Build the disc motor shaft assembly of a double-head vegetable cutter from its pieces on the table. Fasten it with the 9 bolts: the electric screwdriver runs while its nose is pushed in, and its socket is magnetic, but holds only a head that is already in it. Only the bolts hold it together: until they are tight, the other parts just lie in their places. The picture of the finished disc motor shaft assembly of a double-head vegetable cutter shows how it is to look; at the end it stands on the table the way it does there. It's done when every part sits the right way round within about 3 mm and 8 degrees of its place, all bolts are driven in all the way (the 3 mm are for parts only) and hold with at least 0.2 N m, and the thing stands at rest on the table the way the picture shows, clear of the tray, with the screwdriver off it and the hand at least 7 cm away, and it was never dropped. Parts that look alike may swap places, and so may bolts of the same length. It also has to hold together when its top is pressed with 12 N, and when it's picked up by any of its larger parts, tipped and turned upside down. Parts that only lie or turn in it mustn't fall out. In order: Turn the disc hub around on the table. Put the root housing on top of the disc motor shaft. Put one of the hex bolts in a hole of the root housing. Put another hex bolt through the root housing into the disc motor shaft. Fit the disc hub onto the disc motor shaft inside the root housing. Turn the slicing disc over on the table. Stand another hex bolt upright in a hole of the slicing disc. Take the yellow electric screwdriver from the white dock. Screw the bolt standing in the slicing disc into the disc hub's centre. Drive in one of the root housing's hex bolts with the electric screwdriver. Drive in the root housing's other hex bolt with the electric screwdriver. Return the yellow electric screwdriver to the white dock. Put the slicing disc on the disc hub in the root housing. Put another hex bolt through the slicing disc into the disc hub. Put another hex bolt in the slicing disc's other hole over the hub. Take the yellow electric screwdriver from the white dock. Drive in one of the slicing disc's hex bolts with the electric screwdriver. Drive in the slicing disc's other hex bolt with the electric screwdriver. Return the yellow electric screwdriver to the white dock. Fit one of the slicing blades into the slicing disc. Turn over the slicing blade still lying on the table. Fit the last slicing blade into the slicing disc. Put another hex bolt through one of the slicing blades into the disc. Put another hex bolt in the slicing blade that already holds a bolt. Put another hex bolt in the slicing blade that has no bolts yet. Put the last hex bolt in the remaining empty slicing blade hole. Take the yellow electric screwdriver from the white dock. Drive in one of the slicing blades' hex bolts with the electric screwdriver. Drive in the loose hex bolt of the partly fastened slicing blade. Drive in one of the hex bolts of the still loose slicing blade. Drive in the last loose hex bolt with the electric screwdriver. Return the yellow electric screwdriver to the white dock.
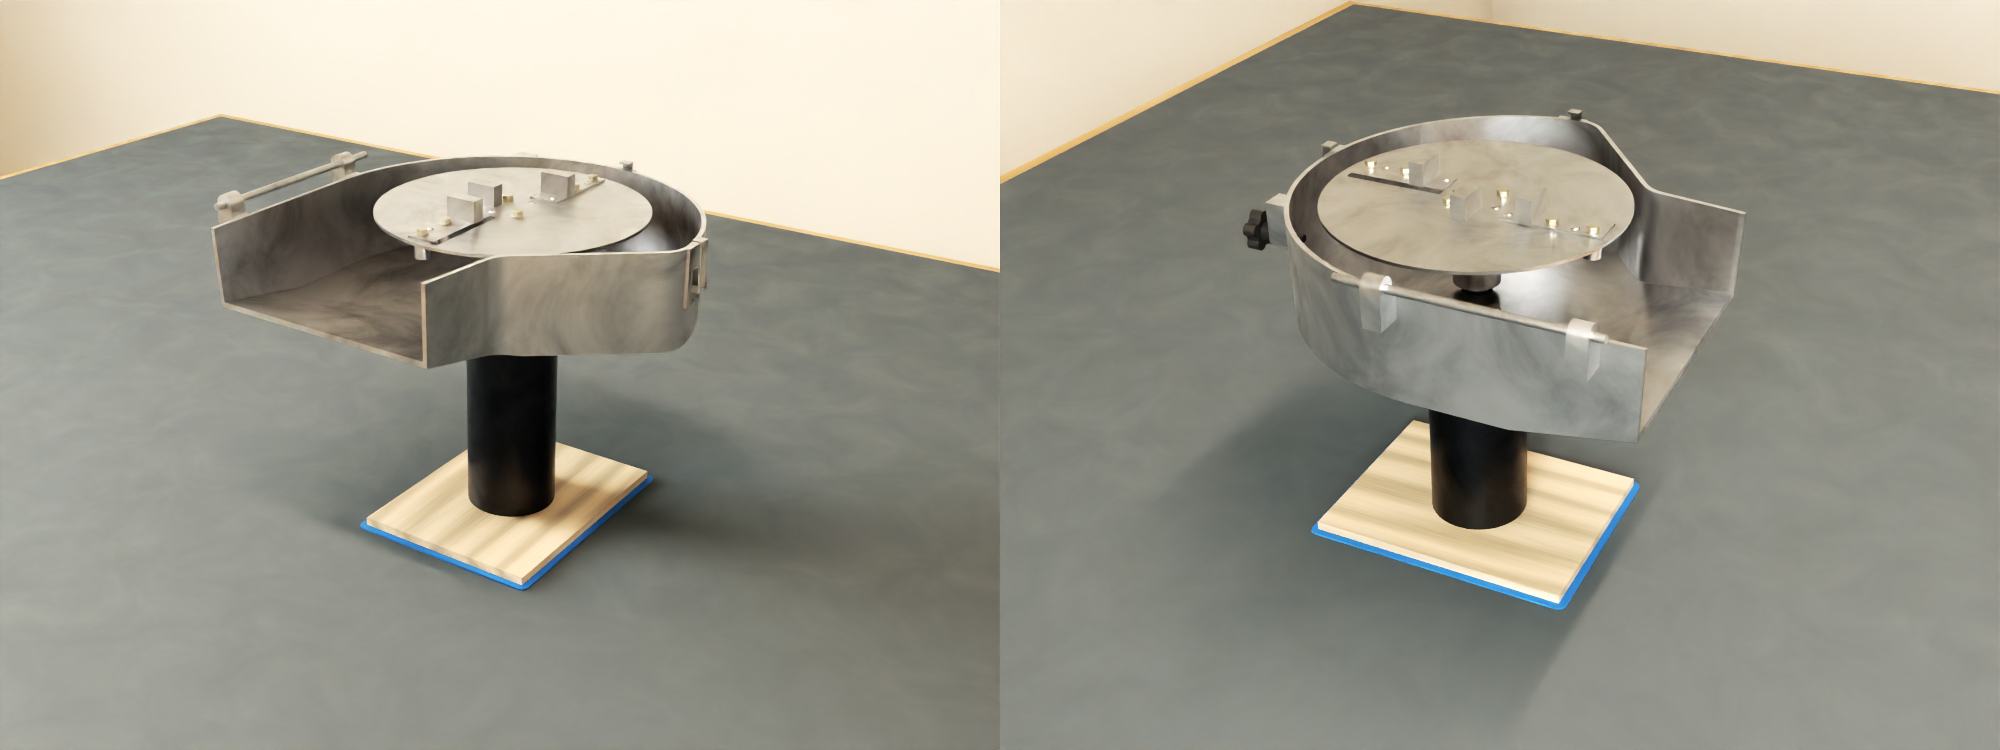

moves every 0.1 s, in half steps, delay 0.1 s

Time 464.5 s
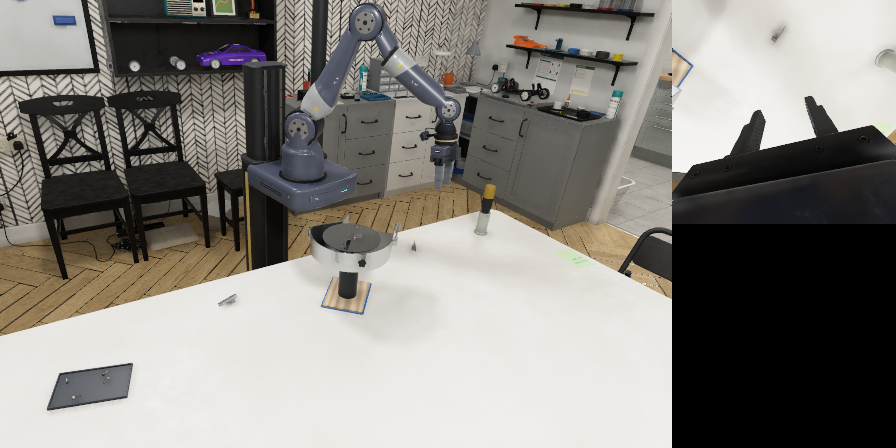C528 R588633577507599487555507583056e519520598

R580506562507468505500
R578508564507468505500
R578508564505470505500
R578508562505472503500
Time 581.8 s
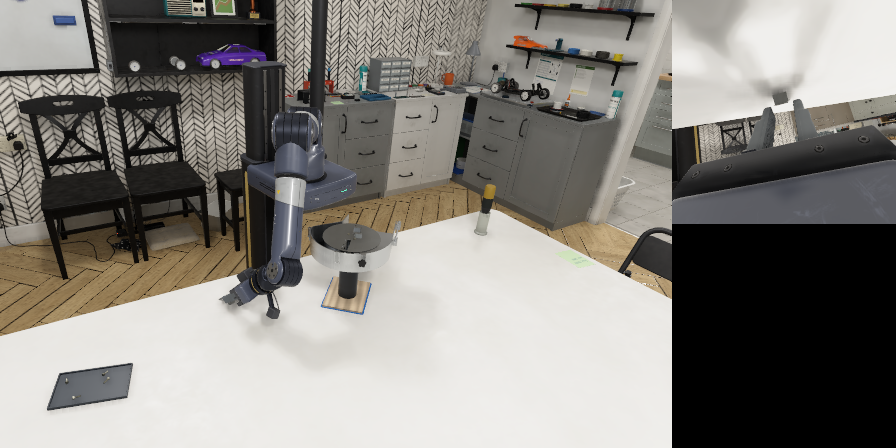C528 R434689497431561538452500412027e475581519

hold
hold
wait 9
R500500500
hold
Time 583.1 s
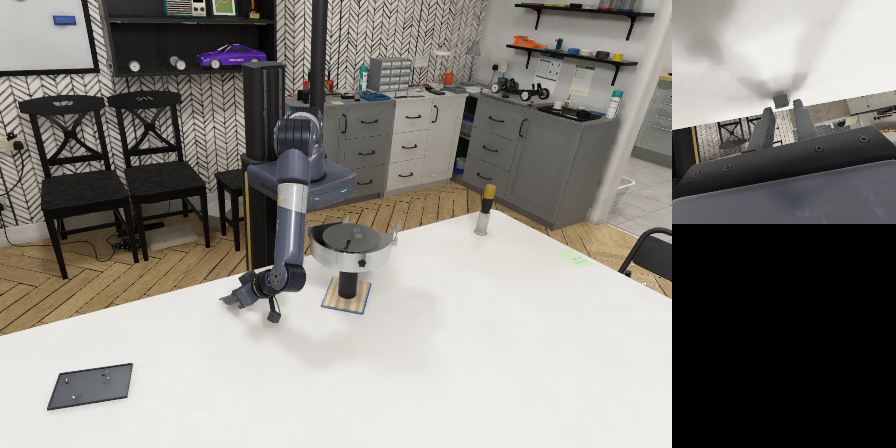C528 R434689497429559539453500412027e475583518

R500504502
R500506502
R500506502
R500506502
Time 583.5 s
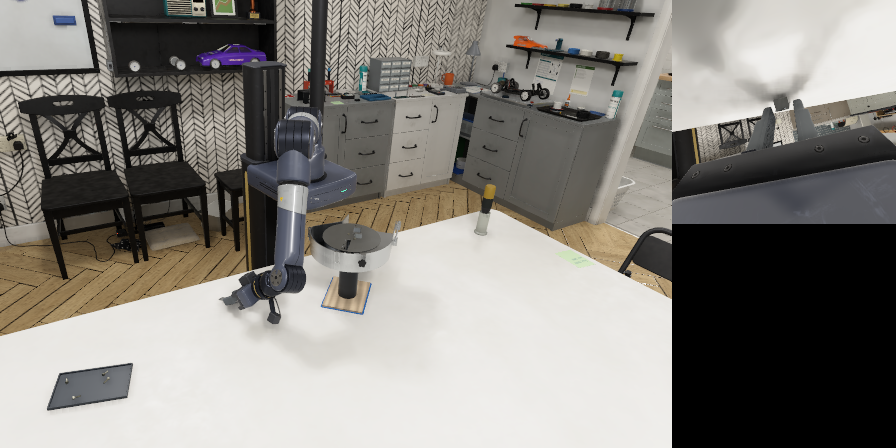C528 R434690497429559539452500412027e475584518

R500506502
R500504502
R500502500
R500502500
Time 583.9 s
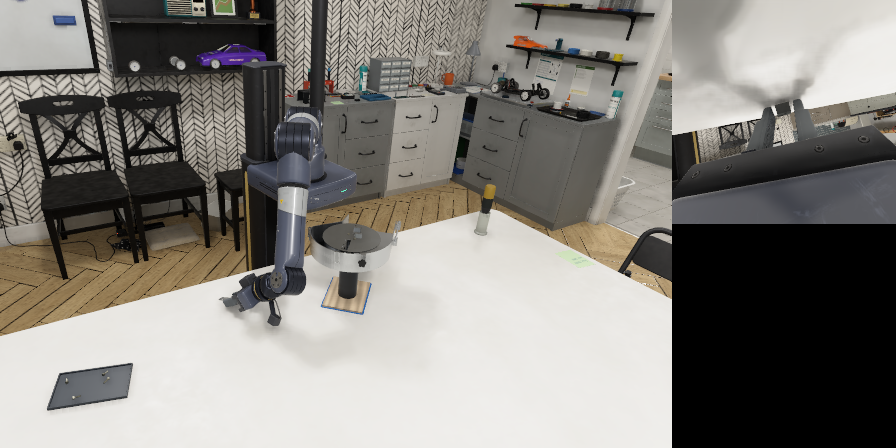C528 R434692497429558539452501412027e475585518

R498504502
R500498502
R498498502
hold
hold
